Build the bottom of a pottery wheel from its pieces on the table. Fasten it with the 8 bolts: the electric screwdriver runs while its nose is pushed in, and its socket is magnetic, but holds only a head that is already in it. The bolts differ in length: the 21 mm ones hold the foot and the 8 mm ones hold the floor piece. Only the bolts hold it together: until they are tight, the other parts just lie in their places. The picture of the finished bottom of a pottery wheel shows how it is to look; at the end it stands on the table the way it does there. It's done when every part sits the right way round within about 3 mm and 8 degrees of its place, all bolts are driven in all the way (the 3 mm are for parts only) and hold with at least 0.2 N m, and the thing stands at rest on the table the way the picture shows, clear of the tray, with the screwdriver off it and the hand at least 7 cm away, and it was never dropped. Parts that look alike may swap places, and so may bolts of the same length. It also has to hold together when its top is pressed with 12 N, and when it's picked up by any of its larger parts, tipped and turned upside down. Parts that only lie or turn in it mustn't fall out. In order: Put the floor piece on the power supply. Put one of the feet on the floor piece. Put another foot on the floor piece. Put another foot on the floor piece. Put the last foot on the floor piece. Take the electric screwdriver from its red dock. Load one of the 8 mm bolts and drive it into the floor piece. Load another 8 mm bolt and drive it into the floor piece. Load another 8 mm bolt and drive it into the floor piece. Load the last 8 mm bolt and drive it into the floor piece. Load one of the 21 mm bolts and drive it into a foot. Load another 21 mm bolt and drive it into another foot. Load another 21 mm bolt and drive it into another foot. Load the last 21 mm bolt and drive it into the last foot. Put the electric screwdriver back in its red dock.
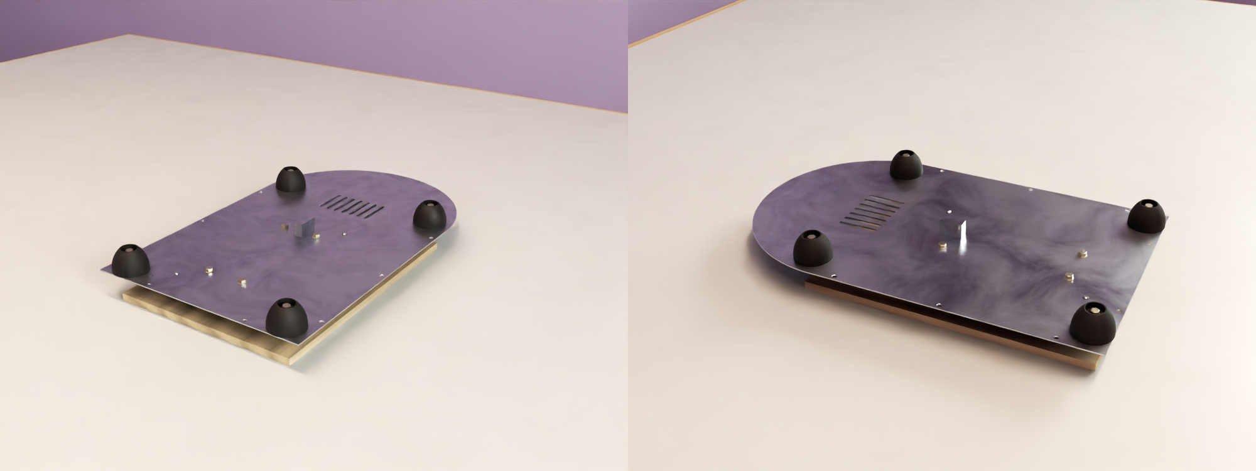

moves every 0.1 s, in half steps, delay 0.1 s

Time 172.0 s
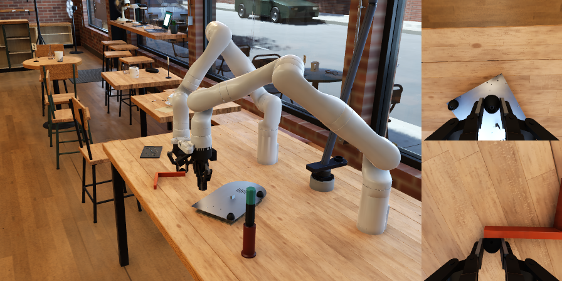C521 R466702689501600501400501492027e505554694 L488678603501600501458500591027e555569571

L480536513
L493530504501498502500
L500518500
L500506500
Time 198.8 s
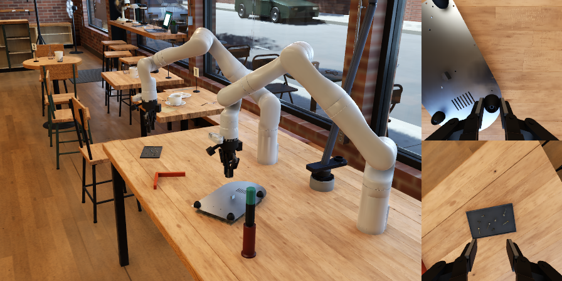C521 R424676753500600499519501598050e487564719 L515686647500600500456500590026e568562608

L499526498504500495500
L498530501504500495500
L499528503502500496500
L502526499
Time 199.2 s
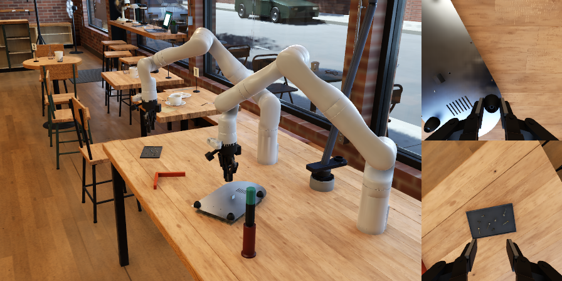C521 R424676753500600499519501598050e487564719 L515691647504600502456500590026e565565607

L500516500502500499500
L500512500
L500510500
L500506500
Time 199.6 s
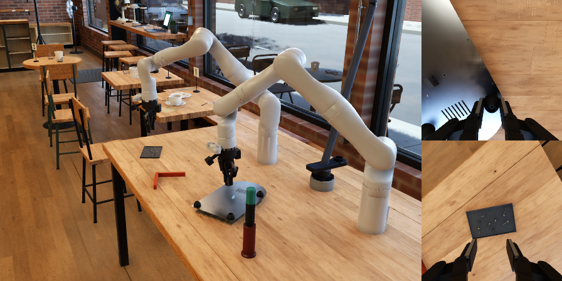C521 R424676753500600499519501598050e487564719 L515695646505600503456500590026e563568608

L500504500
L500504500
hold
L500502500
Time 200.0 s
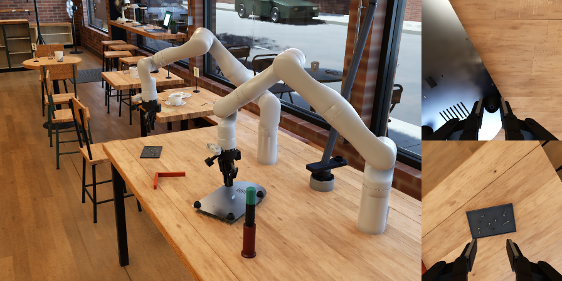C521 R424676753500600499519501598050e487564719 L515696646505600503456500590026e562568608

L500502500
hold
L500502500
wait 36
L500500500500500500516
hold
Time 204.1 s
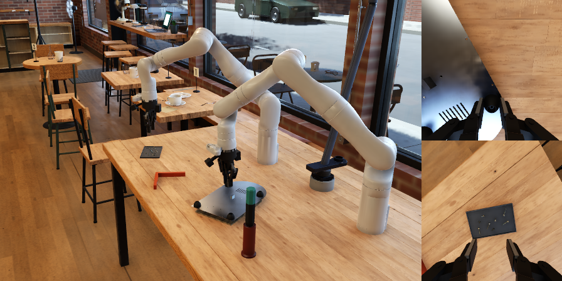C521 R424676753500600499519501598050e487564719 L515696646505600503456500590026e562568608

hold
hold
L500492500
L500470500
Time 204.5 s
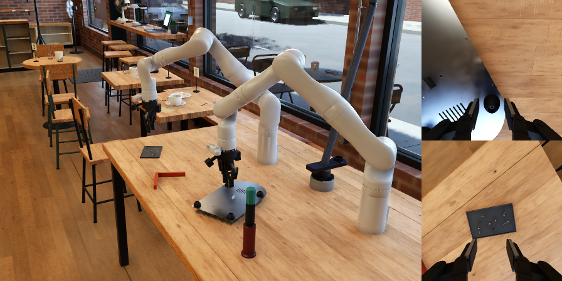C521 R424676753500600499519501598050e487564719 L515696646505600503456500590042e562568608

L499444494501504502513
L501426478501514502500
L507422454498524501500
L509428431500530500500
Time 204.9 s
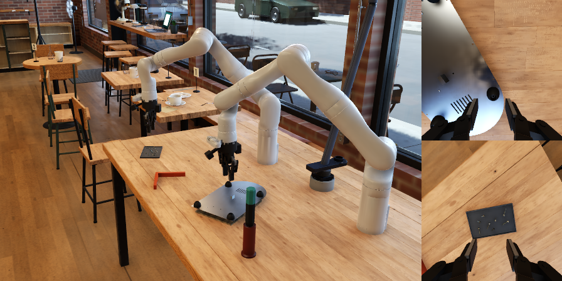C521 R424676753500600499519501598050e487564719 L515686644504600503460499592056e566563605

L510438417500532500500e528456427
L510448405500530500500
L512450406501530502500
L511454404500530500500
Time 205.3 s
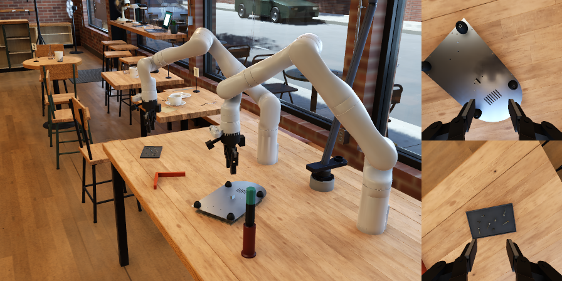C521 R424676753500600499519501598050e487564719 L517672628504600502482499598055e573553591

L511458407500530500500
L509458408500530500500
L511458407500528500500
L511458407500528500500
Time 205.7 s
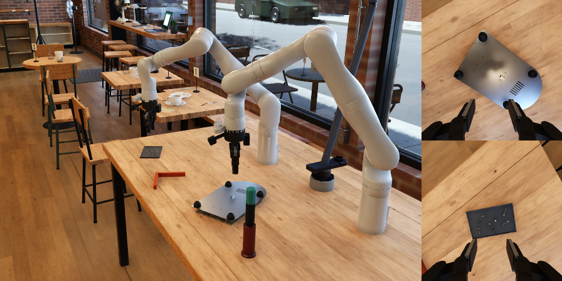C521 R424676753500600499519501598050e487564719 L519663608503600502505498600055e581546577

L510458409500528500500
L508458410500528500500
L507458411500528500500
L508460410500528500500
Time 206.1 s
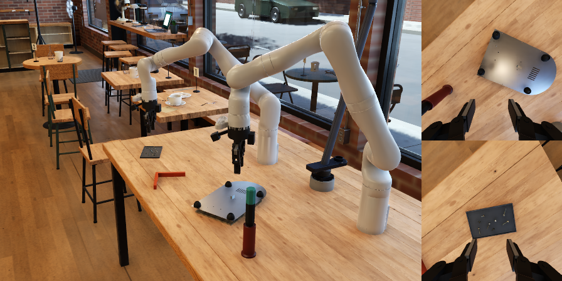C521 R424676753500600499519501598050e487564719 L522653588502600501526498597055e589542568

L509460412500526500500
L509462415500526500500
L509462415498528501500
L510460414498528501500
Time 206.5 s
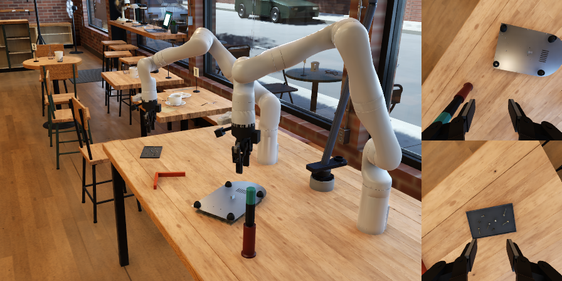C521 R424676753500600499519501598050e487564719 L523645569502600501545498589055e596539560

L511462416500526500500
L511466418500524500500
L508468422500524500500
L507474430500522500500
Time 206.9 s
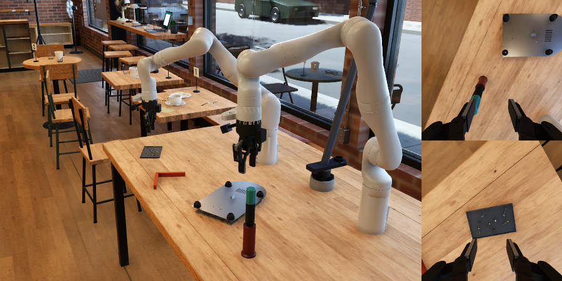C521 R424676753500600499519501598050e487564719 L525637551501600501562499579055e601538555

L508488444500518500500
L505506466500512500500
L501518483497508499500
L501514494
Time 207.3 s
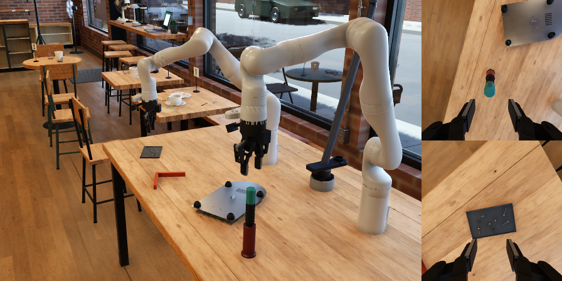C521 R424676753500600499519501598050e487564719 L527634539500600501572499569055e603539550

L500504500500502500500
L500500500
hold
hold
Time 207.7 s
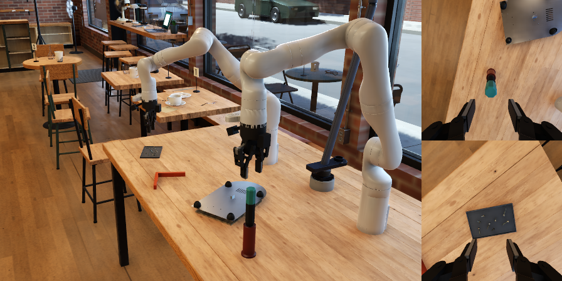C521 R424676753500600499519501598050e487564719 L527635539500600500574500568055e602539550

hold
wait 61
R500500500500502500460 L500502500
R498502497498512501500 L499514498
R498504492497524502500 L499530498
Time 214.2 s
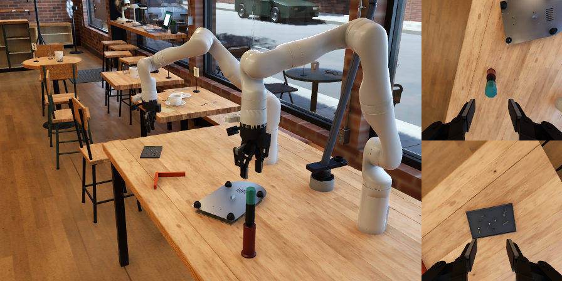C521 R424676753500600499520501598048e487564719 L527636539500600500574500568055e602539550

R498508489494534501500 L501542497500498500500
R497508488494542501500 L501542497
R497510488494544501500 L502542499
R496510486494544501500 L502542499
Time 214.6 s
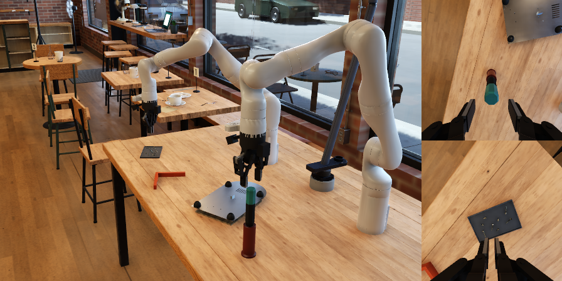C521 R424678751498600496542504591010e487564718 L527643538500600500573499568055e601540549

R497508488494544501500 L500542500
R496508486493544500500 L498542501
R495508489493542500500 L498536501
R496510490493542500500 L500528500
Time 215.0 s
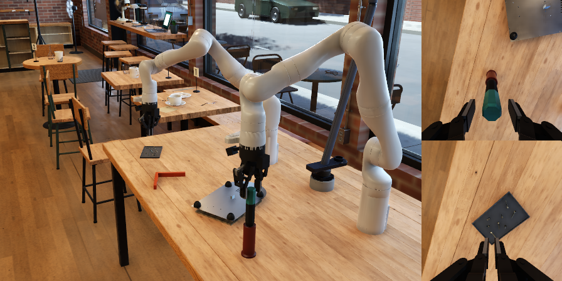C521 R423679748496600492569509572010e486565716 L527652538501600500573499568055e598542547

R496510486491544501500 L502520499
R494510487492544498500e493510488 L500514500
R496510490492544498500 L500508500
R495510489492542498500 L500506500500500500460
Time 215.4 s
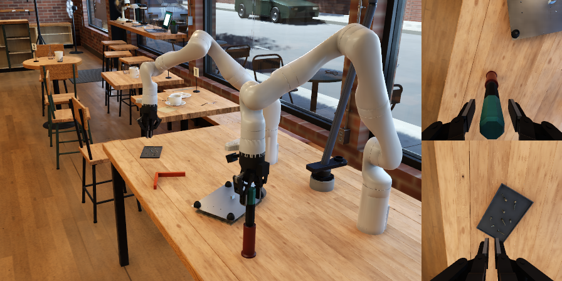C521 R422682746493599488588511545010e485567715 L527657538500600500573500568055e596543546

R496512490491542496500 L500504500500500500460
R495512489489542497500 L500502500500500500460
R498512492489544497500 L500500500500500500460
R499512494491544496500 L500500500500500500490
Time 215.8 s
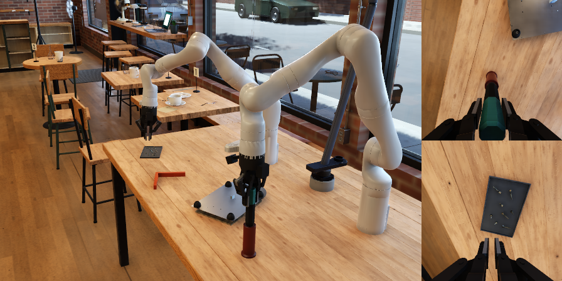C521 R421684743491598484598512515010e484569714 L527658538500600500573500568027e596543546

R498514492490544495500 L500500500500500500490
R498514492490544495500 L500500500500500500490
R500516496490544495500
R500516496489542493500e489514497
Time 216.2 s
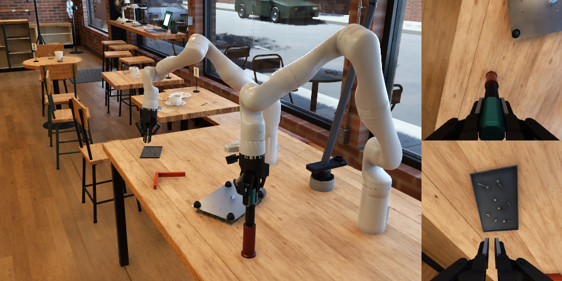C521 R420686742488597481598509485010e482570713 L527658538500600500573499568027e596543546

R499514498490538495500
R499510498492530495500
R502514499493518497500
R502520499497508499500
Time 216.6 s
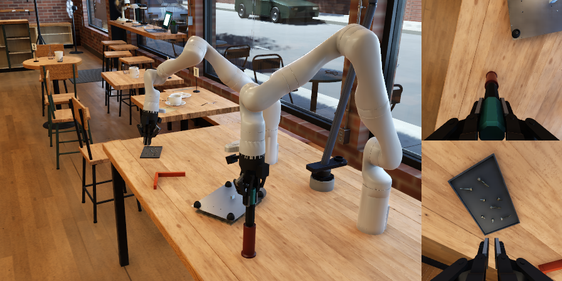C521 R420690741486596477589502454010e481573713 L527658538500600500573499568027e596543546

R501516502
R499506498
hold
hold
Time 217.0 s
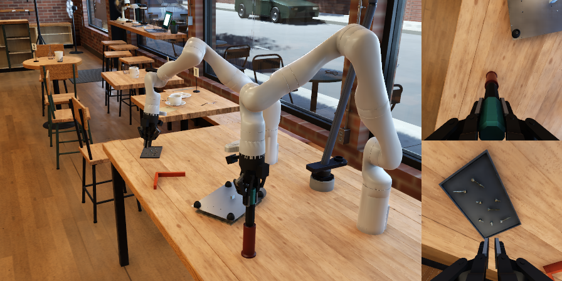C521 R420693741486596477587501451010e480574713 L527658538500600500573499568027e596543546

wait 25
R500502500 L500496500
R500512500 L500478500
R500524500 L500454500
R500530500 L497424499
R500528500500502500500 L500408500
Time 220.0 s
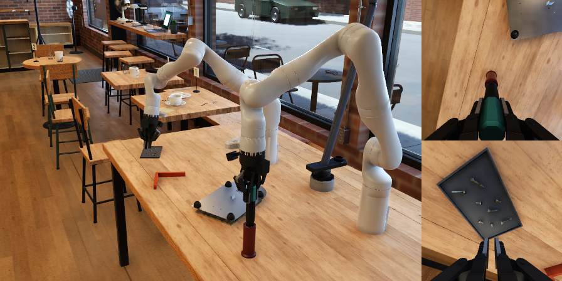C521 R420694741486596477587501451010e479575713 L527656538500600500573499568027e598542547

R500526500 L500398500
R500522500 L499400498
R500516500 L499410498
R500512500 L500422500
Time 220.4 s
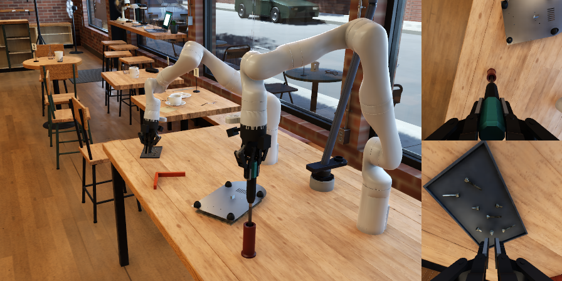C521 R420701741486596477587501450010e477578714 L527634538500600500573500568027e603539550

R500508500 L500436500
R500504500 L500450500
R500504500 L500474500
L498492501
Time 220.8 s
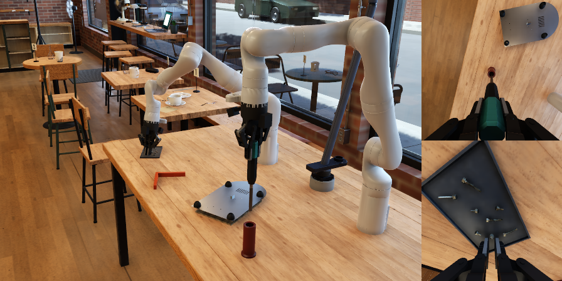C521 R420702741486596477587501450010e476579714 L527619538500600500573500568027e604538552

R500502500
hold
R500504500
R500504500500500500495
R500504500500500500495
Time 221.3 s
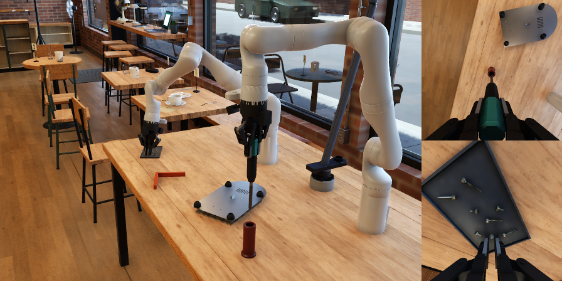C521 R420703741486596477587501450010e476579714 L527619538500600500573499568027e603538552

hold
hold
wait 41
R502502499 L501498502
R502488499500496500500 L494496525500508500500
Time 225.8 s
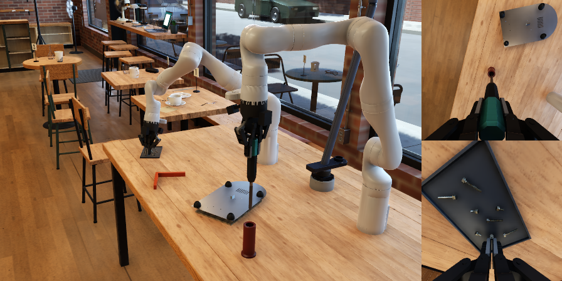C521 R420703741485596477587501450002e476579714 L527619538500600500573499568027e604538552

R502470499500492500500 L488494557500518500500
R499452498499482503500e513482502 L482494586498528501500
R502450496499468503500 L481494596498534501500
R512454485498454504500 L478492602500536500500
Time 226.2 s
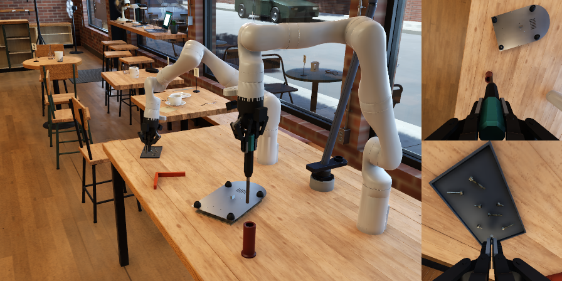C521 R420697741486596476590502456002e478577714 L525618548500600500580500559027e603538554

R520452476498448504500 L477492603500534500500
R529460463496446505500 L477494603500534500500
R533470454495446508500 L476496606502536499500
R541482452495446508500 L477494608502536499500
